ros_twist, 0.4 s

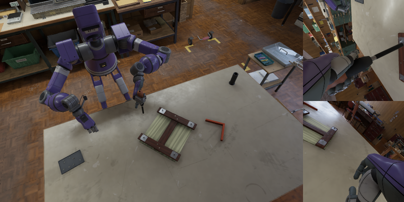R 555 -206 172, 0 0 -100, 94 34 0, 11, tips 18 29 106, 18 66 108, 6 43 74, -10 40 66. L 630 135 312, 86 37 -35, -35 93 12, 0, tips 65 -96 79, 22 -33 77, 6 -29 71, -11 -29 68. Base. Camera 1205 -57 1119, -57 22 -79, 41 91 -5

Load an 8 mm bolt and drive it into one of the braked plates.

right_twist: {linear: {x: 0.000, y: 0.000, z: 0.000}, angular: {x: 0.00, y: 0.00, z: 0.00}}
right_gripper: {position: 0.010}
right_thumb: {thumb_x: 0.000, thumb_y: 0.000, thumb_z: 0.000}
right_index: {index_x: 0.000, index_y: 0.000, index_z: 0.000}
right_middle: {middle_x: 0.000, middle_y: 0.000, middle_z: 0.000}
right_ring: {ring_x: 0.000, ring_y: 0.000, ring_z: 0.000}
left_twist: {linear: {x: 0.000, y: 0.000, z: 0.000}, angular: {x: 0.00, y: 0.00, z: 0.00}}
left_gripper: {position: 0.000}
left_thumb: {thumb_x: 0.000, thumb_y: 0.000, thumb_z: 0.000}
left_index: {index_x: 0.000, index_y: 0.000, index_z: 0.000}
left_middle: {middle_x: 0.000, middle_y: 0.000, middle_z: 0.000}
left_ring: {ring_x: 0.000, ring_y: 0.000, ring_z: 0.000}
cmd_vel: {linear: {x: -0.037, y: -0.108}, angular: {z: -0.120}}
